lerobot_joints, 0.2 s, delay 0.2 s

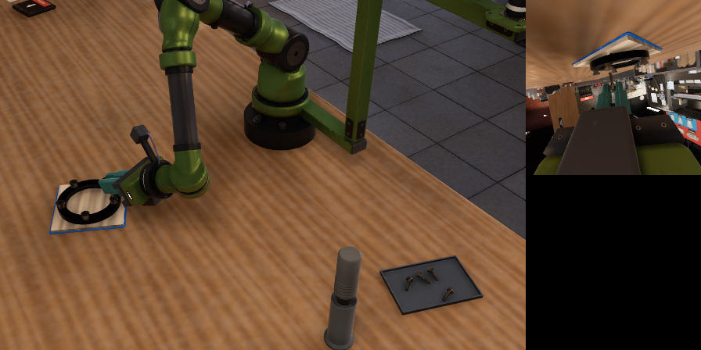R joints -7 49 32 107 -121 109 -62, 433 43 69, 39 -81 -43, 90 43 1, 11. Camera 685 932 802, -44 -64 -63, -83 56 0
{"j1.pos": -6.7, "j2.pos": 49.5, "j3.pos": 32.2, "j4.pos": 106.6, "j5.pos": -121.4, "j6.pos": 109.4, "j7.pos": -62.3, "grip.pos": 11}

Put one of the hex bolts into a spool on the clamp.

{"j1.pos": -7.0, "j2.pos": 50.3, "j3.pos": 31.9, "j4.pos": 106.4, "j5.pos": -121.7, "j6.pos": 109.2, "j7.pos": -61.7, "grip.pos": 0}
